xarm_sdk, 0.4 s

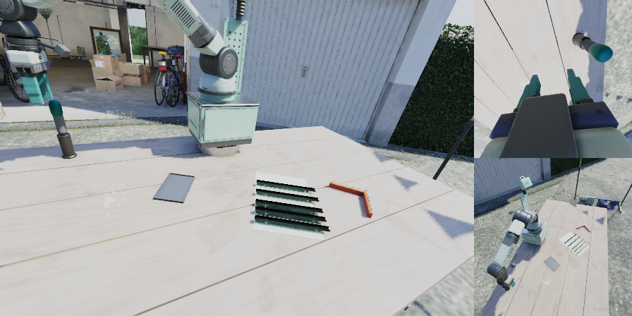R 50 -596 252, 0 0 -100, -99 12 0, 54. Camera 861 -373 451, -77 43 -47, 43 90 11
arm.set_servo_cartesian([49.6, -596.4, 251.9, -179.8, 0.0, -96.7])
arm.set_gripper_position(487)

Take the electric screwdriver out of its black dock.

arm.set_servo_cartesian([-30.2, -593.5, 245.2, -179.8, 0.0, -96.2])
